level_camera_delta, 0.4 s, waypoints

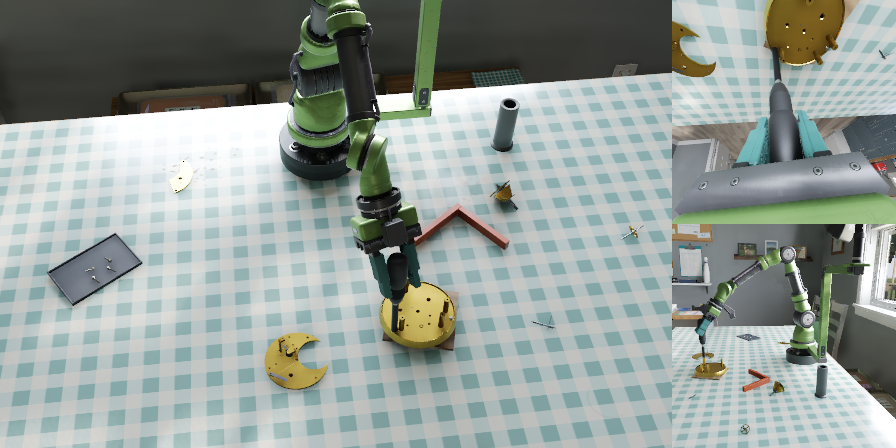R 96 1038 759, 24 82 -51, 92 -3 39, 39. Camera 1974, 0 76 65, 100 0 0

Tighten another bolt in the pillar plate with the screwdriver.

R501452500500500500461
